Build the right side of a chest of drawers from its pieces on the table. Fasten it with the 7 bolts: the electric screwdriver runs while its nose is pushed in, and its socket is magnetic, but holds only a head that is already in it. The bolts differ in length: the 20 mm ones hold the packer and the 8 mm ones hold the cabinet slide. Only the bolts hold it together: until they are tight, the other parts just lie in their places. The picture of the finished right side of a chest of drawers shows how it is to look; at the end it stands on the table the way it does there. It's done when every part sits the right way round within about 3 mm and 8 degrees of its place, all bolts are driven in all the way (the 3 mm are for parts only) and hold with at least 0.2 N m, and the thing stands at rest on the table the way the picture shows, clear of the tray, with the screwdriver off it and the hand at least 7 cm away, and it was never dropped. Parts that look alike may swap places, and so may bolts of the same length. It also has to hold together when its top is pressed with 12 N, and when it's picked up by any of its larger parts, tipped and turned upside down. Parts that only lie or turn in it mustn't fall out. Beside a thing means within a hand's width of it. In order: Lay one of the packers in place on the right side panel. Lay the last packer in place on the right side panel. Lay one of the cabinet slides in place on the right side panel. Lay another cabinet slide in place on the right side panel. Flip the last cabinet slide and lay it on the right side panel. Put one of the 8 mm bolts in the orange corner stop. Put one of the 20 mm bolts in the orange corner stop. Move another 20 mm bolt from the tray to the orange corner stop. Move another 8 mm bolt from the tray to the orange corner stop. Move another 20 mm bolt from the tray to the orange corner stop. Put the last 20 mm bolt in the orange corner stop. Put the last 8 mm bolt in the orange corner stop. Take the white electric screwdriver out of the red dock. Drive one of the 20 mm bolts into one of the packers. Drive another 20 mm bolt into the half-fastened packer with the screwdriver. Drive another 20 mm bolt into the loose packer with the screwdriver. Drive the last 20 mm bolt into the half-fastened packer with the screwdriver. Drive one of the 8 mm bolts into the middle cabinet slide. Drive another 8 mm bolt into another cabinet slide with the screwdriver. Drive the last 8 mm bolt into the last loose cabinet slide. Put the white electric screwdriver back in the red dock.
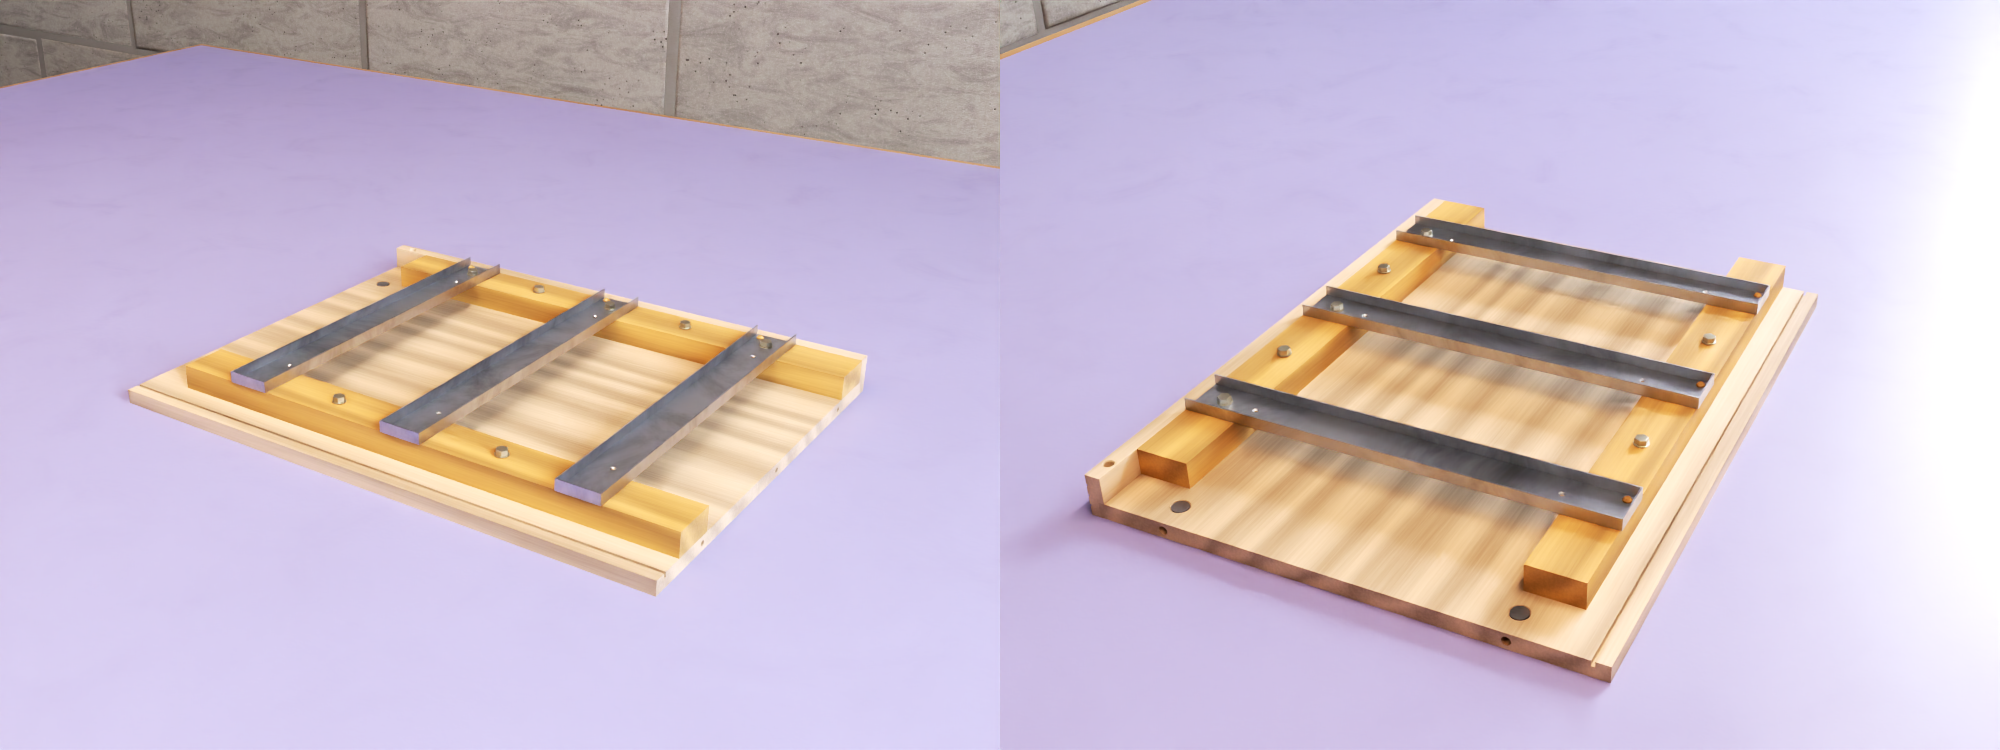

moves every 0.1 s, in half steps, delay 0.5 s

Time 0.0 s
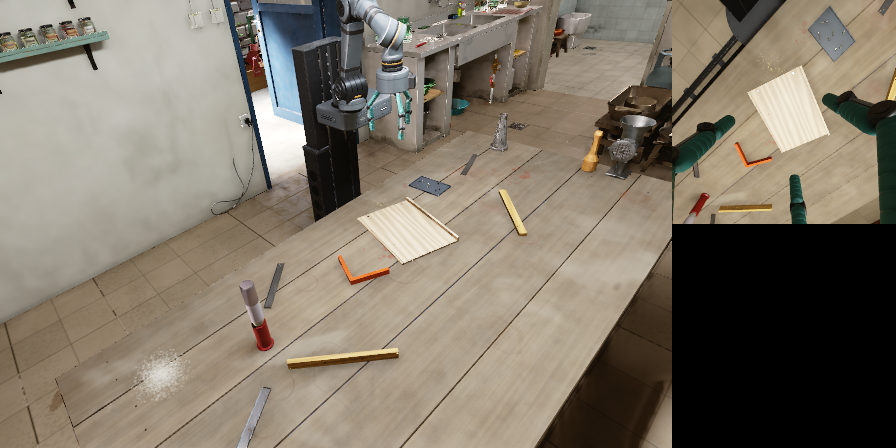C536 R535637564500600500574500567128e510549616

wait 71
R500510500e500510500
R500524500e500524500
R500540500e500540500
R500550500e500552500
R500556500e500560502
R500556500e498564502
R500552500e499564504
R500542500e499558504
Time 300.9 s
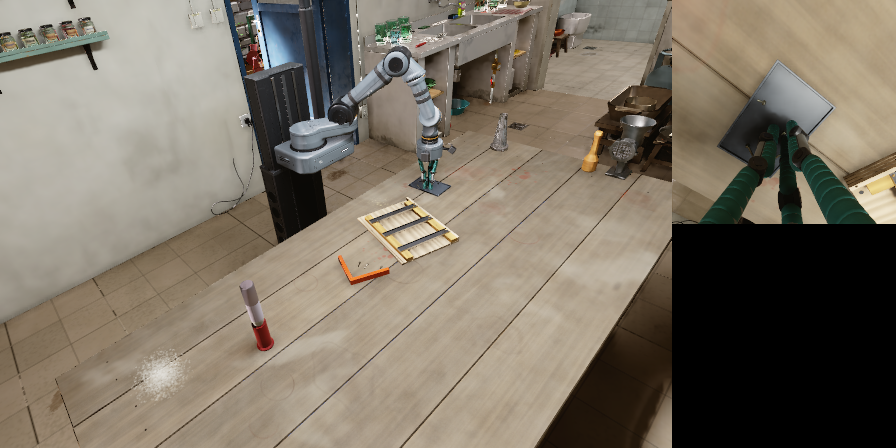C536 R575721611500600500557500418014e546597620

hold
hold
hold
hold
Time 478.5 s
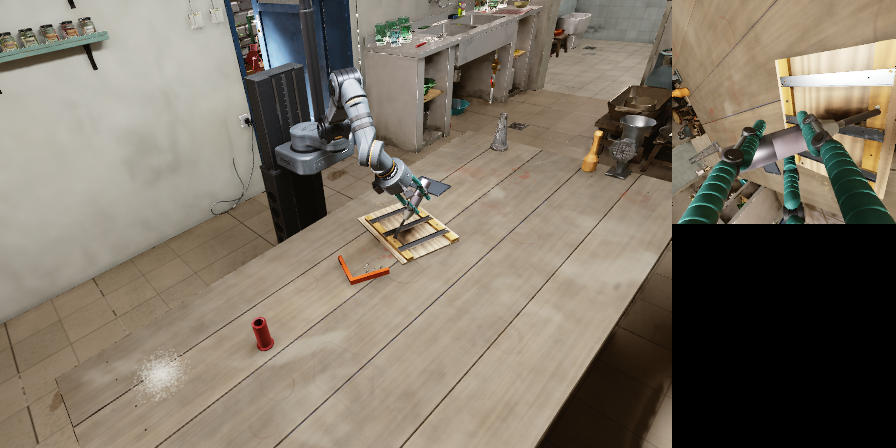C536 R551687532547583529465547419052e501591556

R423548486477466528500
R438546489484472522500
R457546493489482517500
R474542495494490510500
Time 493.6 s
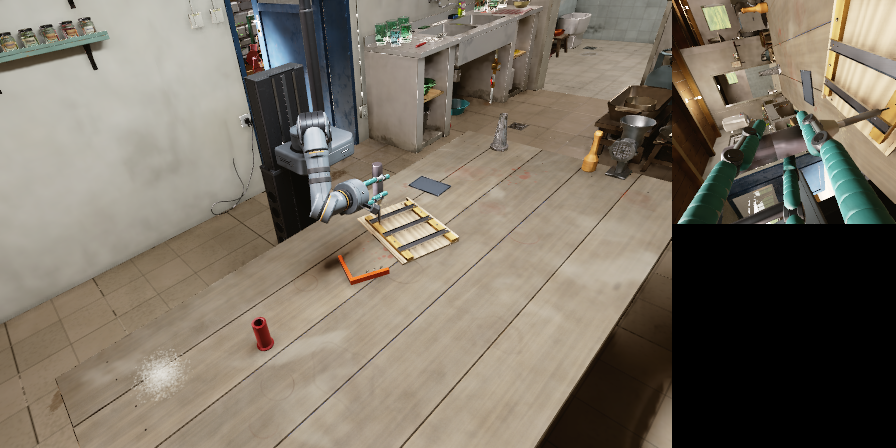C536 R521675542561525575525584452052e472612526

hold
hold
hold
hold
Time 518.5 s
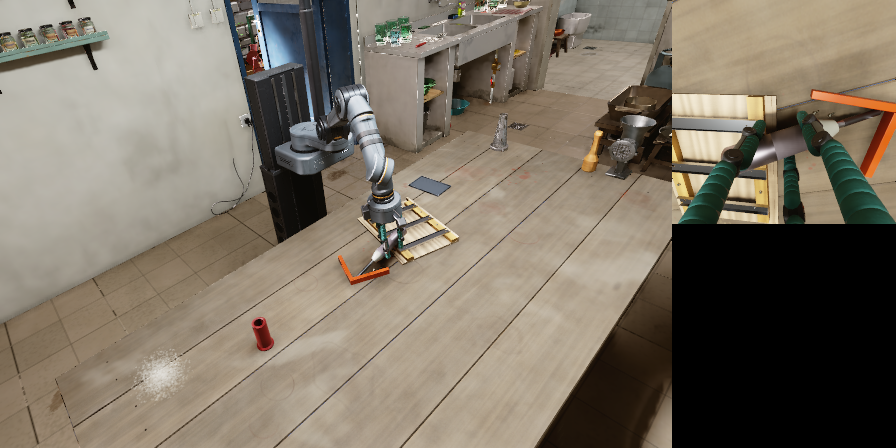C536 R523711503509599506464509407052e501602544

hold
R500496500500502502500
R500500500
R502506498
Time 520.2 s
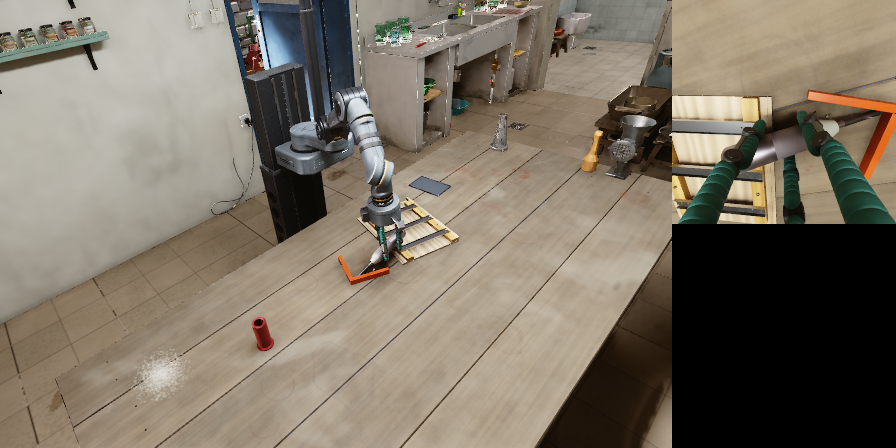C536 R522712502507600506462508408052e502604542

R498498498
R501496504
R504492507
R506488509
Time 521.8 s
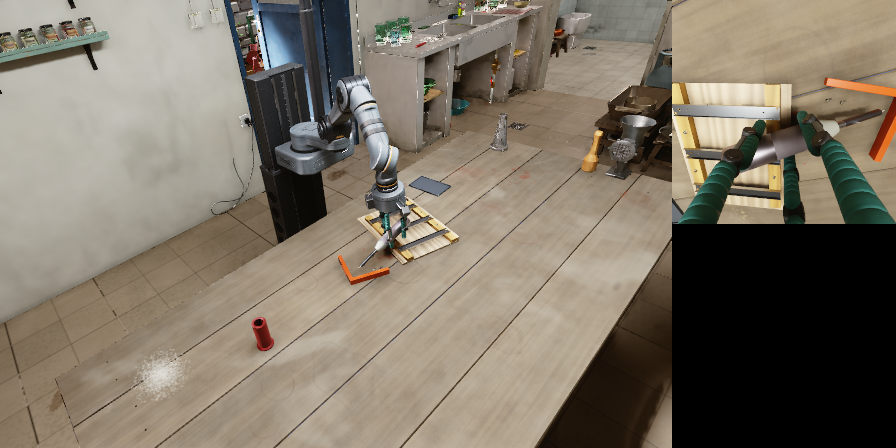C536 R527705509508600506463508407052e504597550

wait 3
R500496502
R503494505502500500500
R512486516507498494500
R522476524512496489500
R533462536519496483500
R543452548526496480500
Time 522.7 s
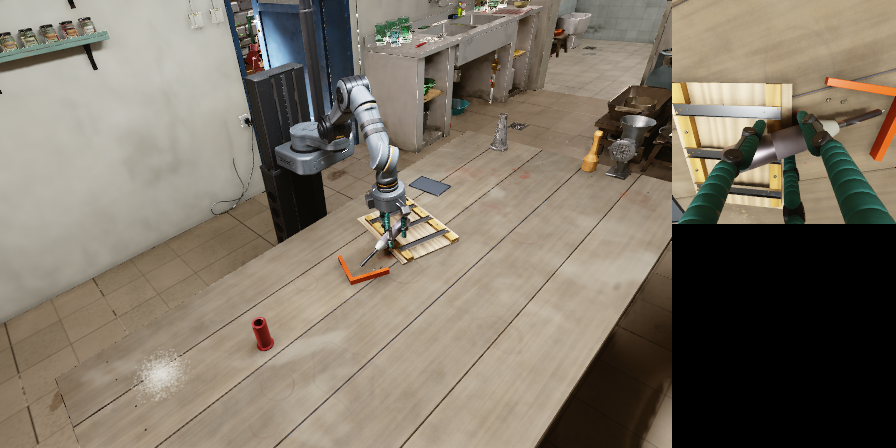C536 R527705509508599506463508407052e504597550

R549446555529494475500
R550444557531492473500
R549446553530492471500
R548450551530494471500
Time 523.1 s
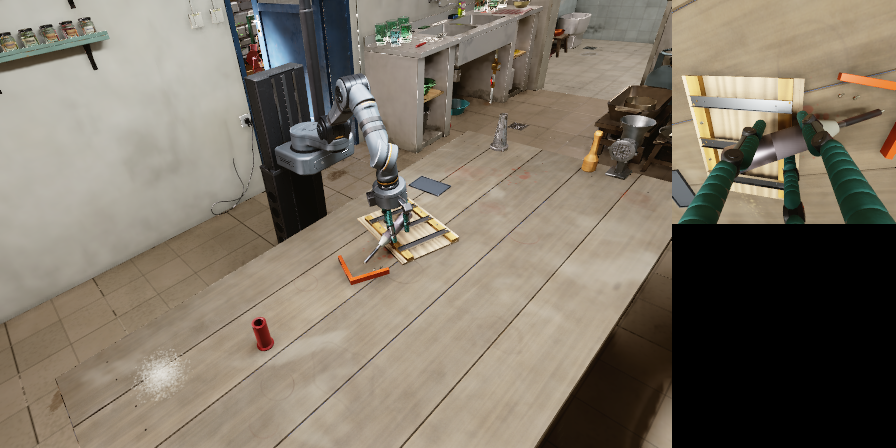C536 R532700515515598515466519408052e503596550

R546454549530494471500
R545456547530494471500
R543458544530494471500
R542462542530496471500
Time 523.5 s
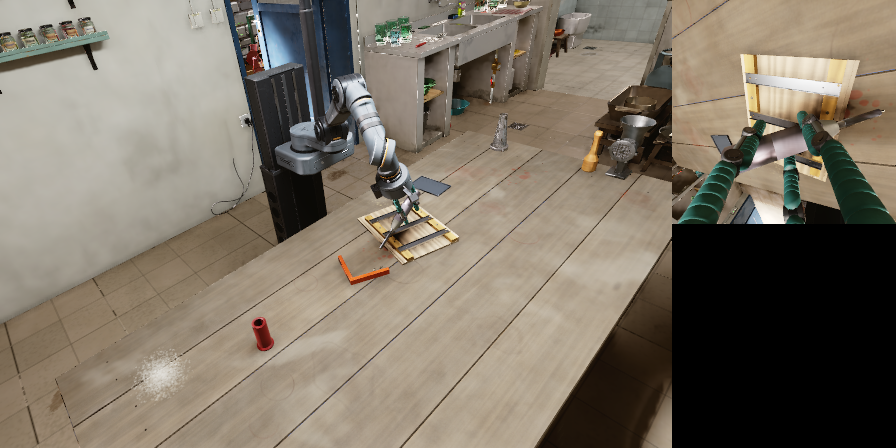C536 R543689526532587536478544413052e500596548

R541466538530496471500
R539470538530496471500
R537476537528496471500
R534480533526496472500
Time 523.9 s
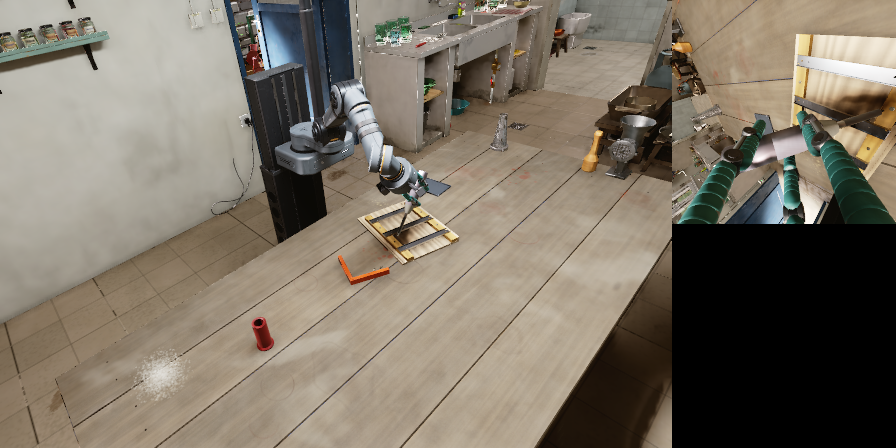C536 R553680537547568556494566425052e499600543

R528488526521498477500
R521500520516500482500
R511510514510500490500
R506518507505498495500
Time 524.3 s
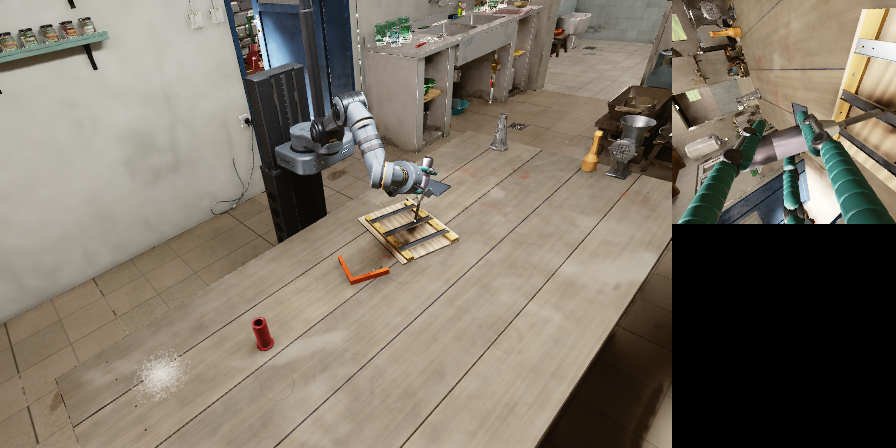C536 R561674545558543570513580441052e501608537

R500522502
R500522500
R500518500
R498512500
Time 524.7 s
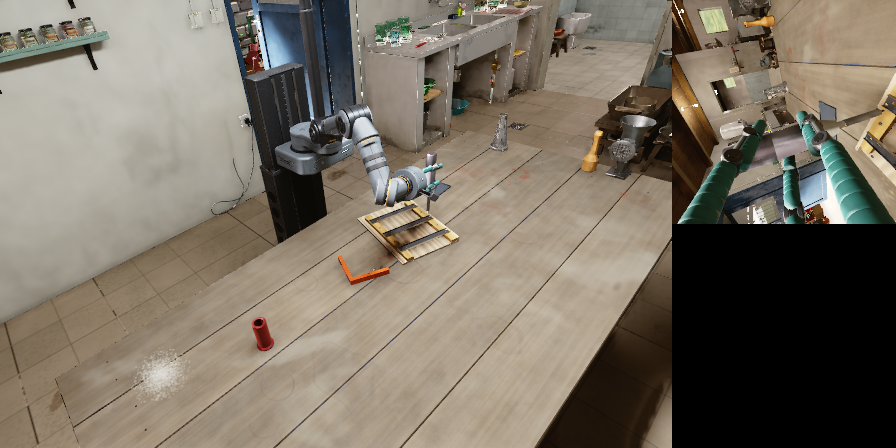C536 R566673549561525575525584451052e503614535

R498506500
hold
hold
hold
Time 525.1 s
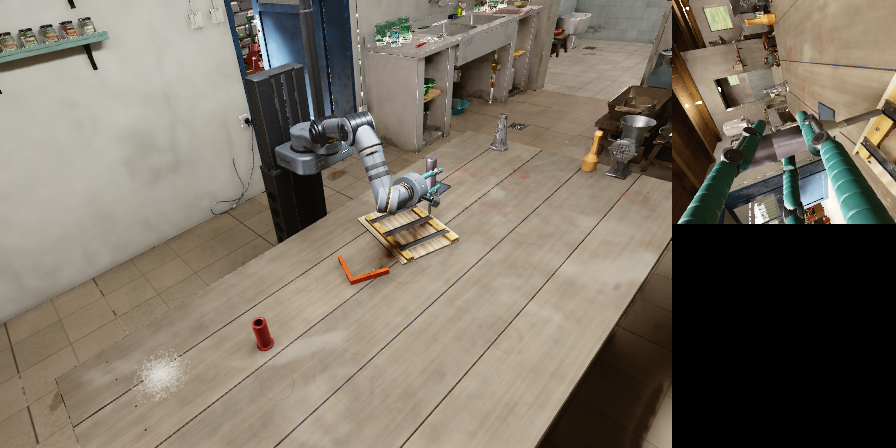C536 R567678550561524576526584453052e504619533

hold
hold
hold
hold
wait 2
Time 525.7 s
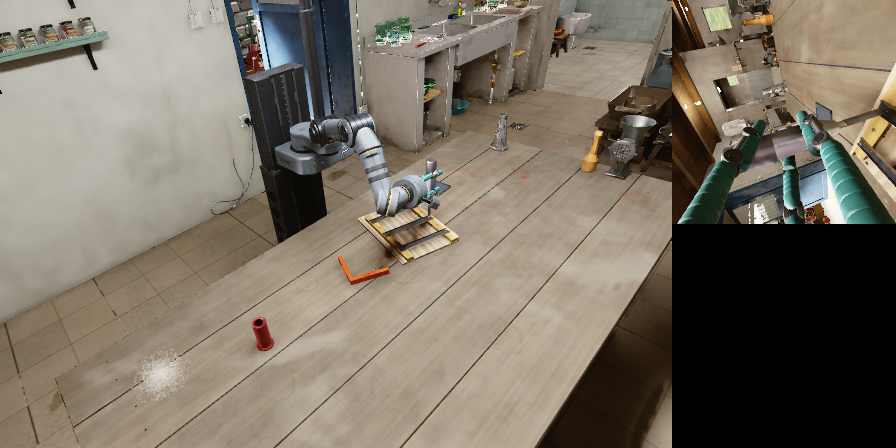C536 R567679550561524576526584452052e505620532

R500500500
R498504498
R498504498
R498502500
R500502502
hold
R500500502
R498500502
R498502502
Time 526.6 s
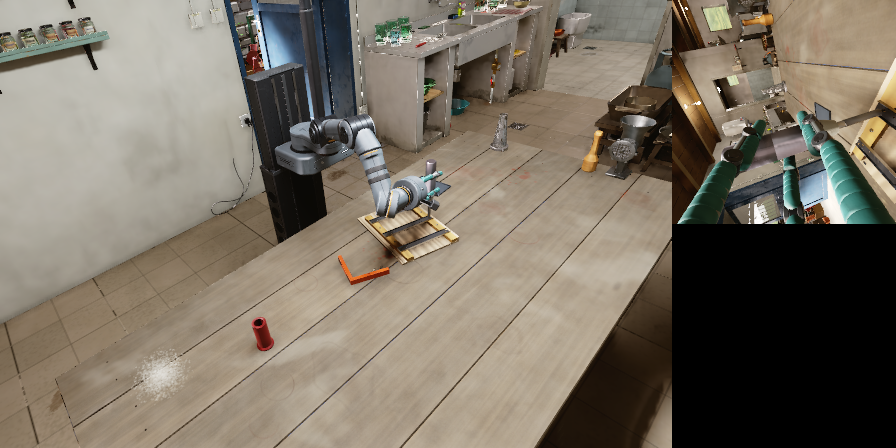C536 R566680550561524576526584452052e505621532

hold
R500502498
R500504498
R500504500
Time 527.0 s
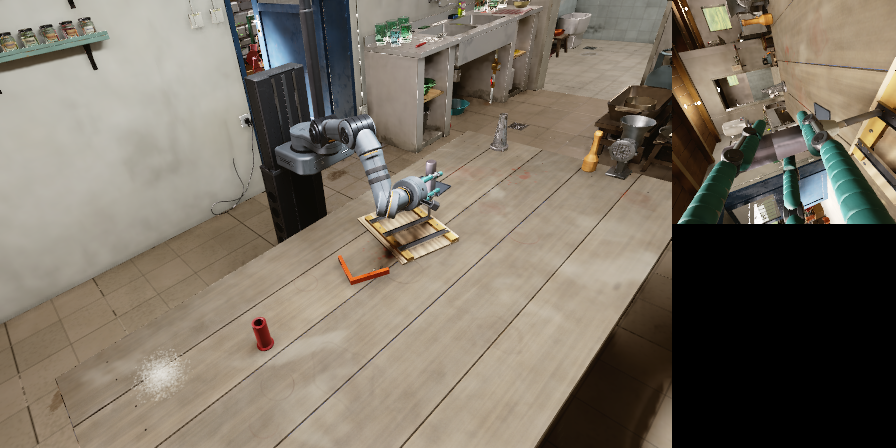C536 R567681550561524576526584452052e505621532

R500498500
hold
R500498500
hold
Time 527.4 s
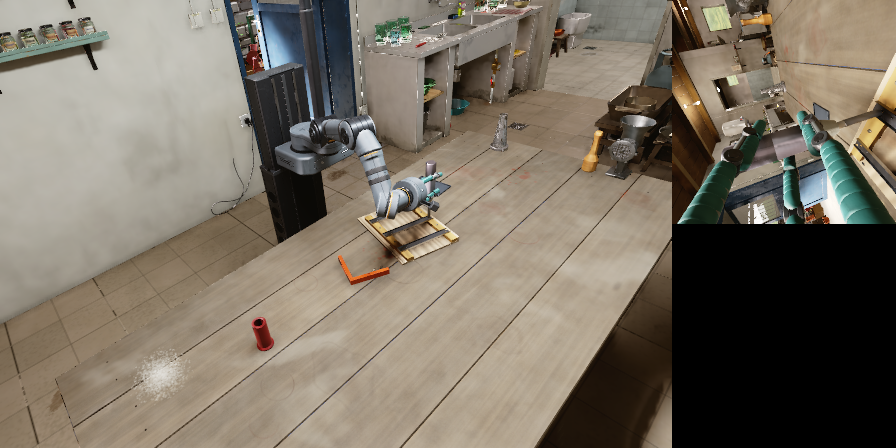C536 R566682550561524576526584452052e505622532

hold
hold
hold
hold
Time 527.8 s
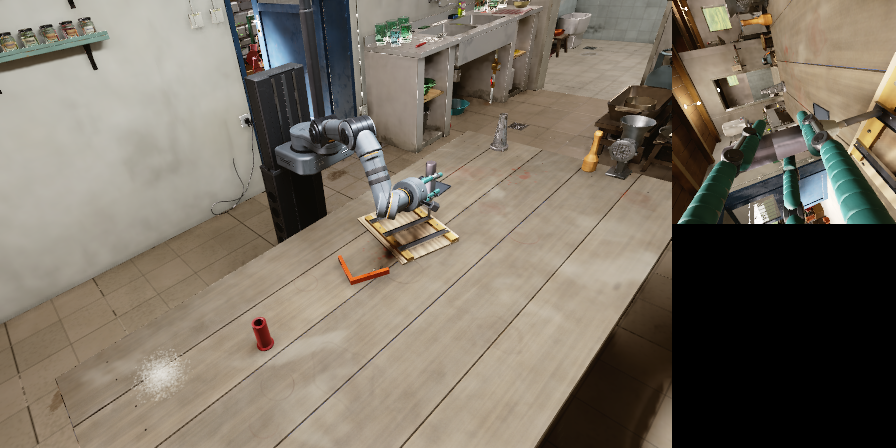C536 R566682550561524576526584452052e505622532

R498502500
R498504500
R498508500
hold
R500508500
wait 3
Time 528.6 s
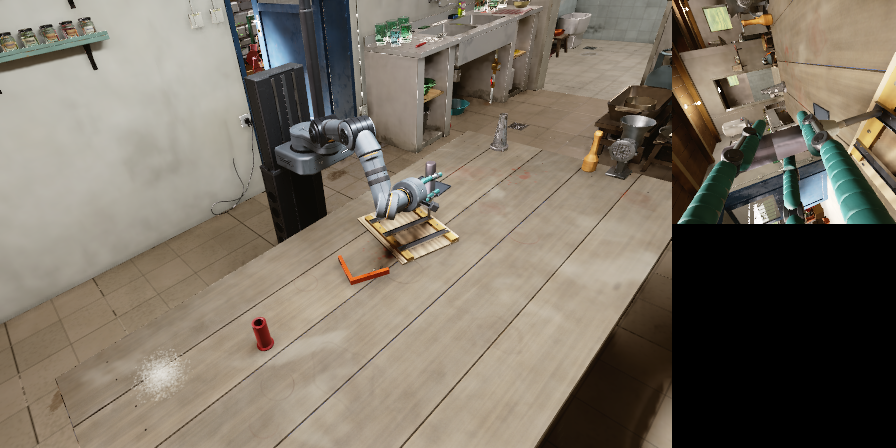C536 R566682550561524575526584452052e505622532

hold
hold
hold
R500506502
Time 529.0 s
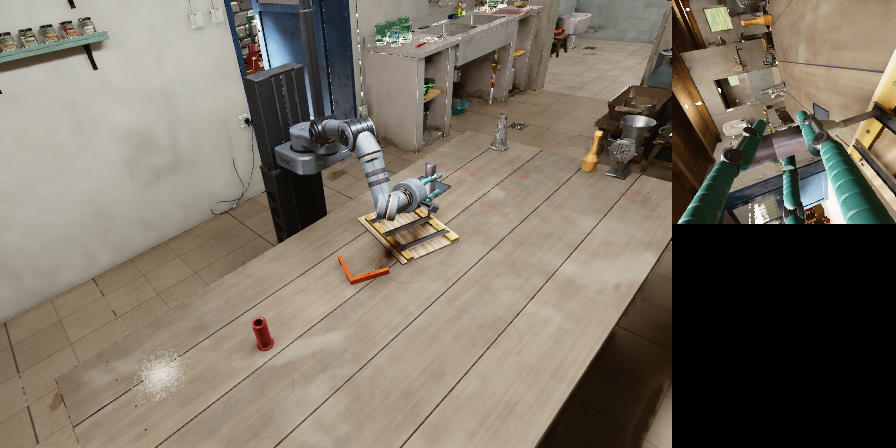C536 R566682550561523575526584453052e505623531

hold
R498506502
R498506502500500500500
hold
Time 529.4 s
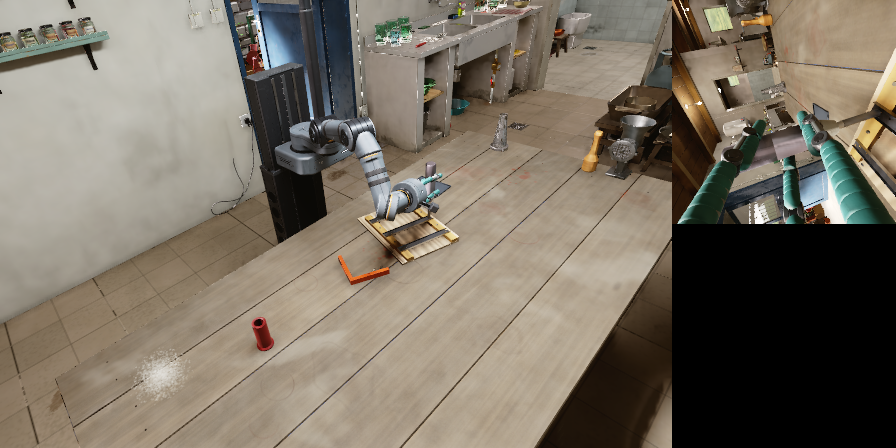C536 R566683550561523575526584453052e505623531

hold
R500506502
hold
hold
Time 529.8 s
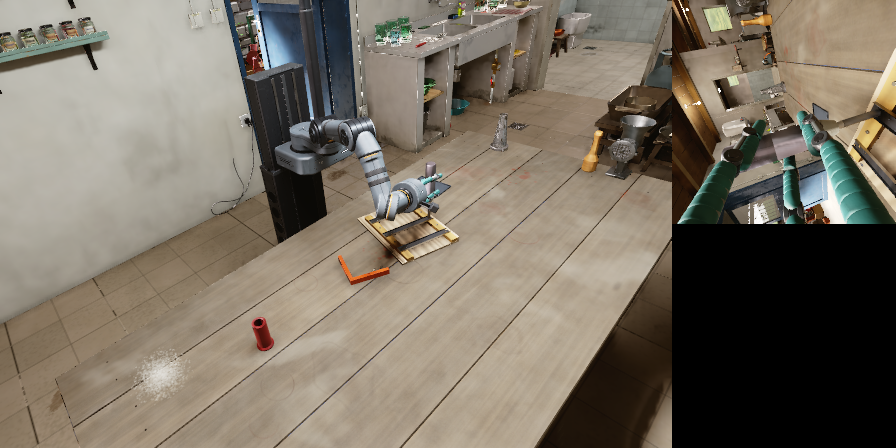C536 R566683550562524575526584452052e505623531

hold
R500506500
hold
hold
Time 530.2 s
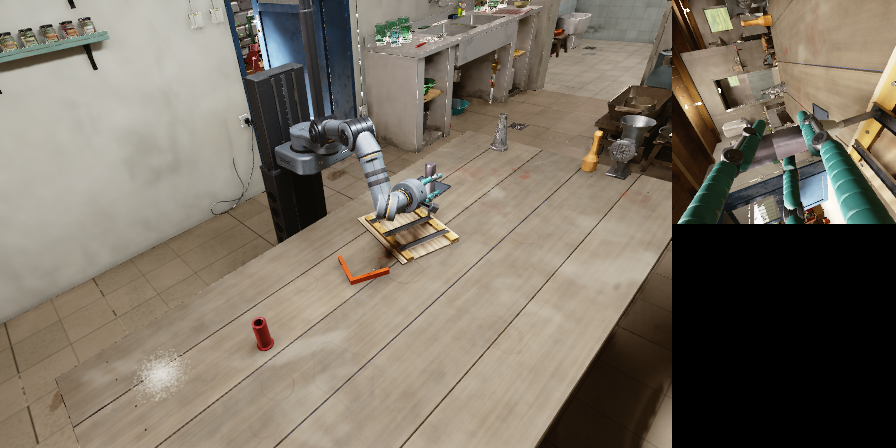C536 R566683550561524575526584452052e505623531

R500506502
hold
hold
hold
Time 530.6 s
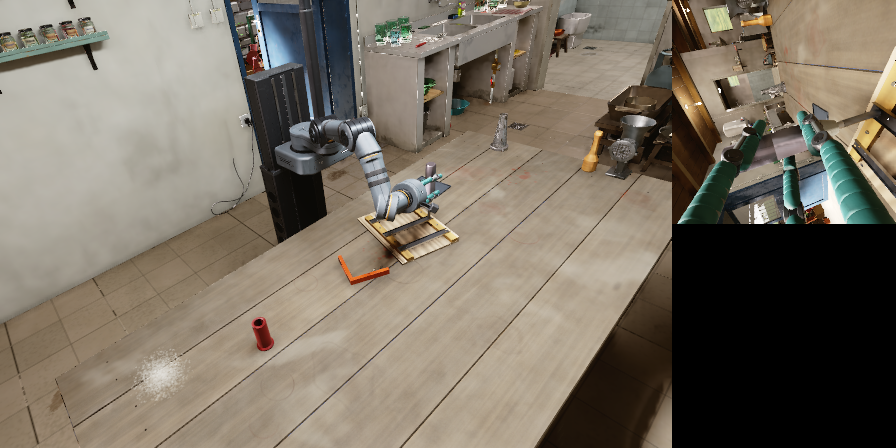C536 R566683550561523575526584453052e505623531

hold
R500506500
hold
hold
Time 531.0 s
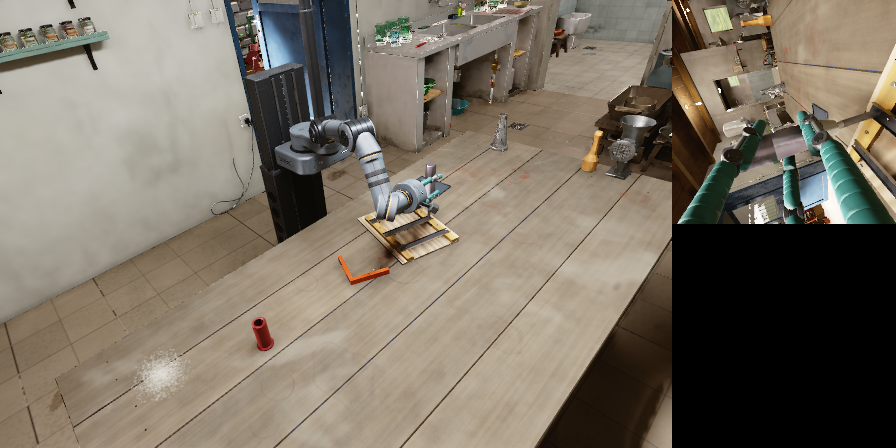C536 R566683550561523575526584453052e505623531

hold
hold
hold
hold
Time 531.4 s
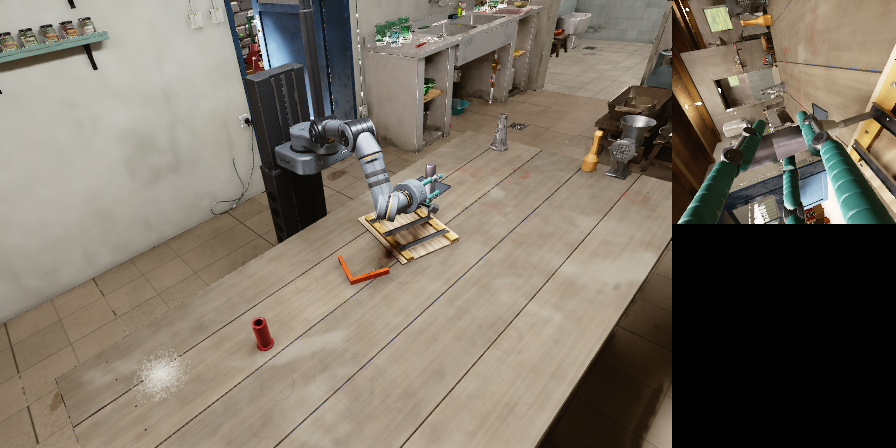C536 R566683550561523575526584453052e505623531

hold
hold
hold
hold
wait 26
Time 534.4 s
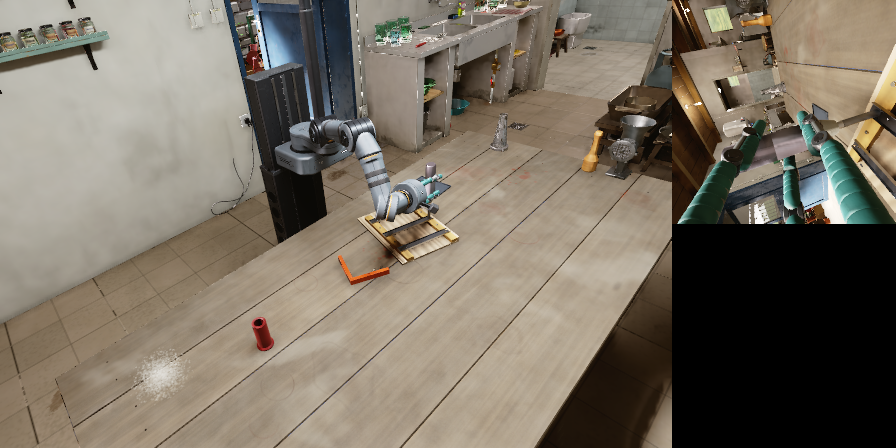C536 R566683550561523575526584453052e505623531

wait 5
R500506502
hold
R501504504498500502500
R503502503
R504500507497500503500
R507500511493498506500
R510500516490498508500
R515502519486500511500
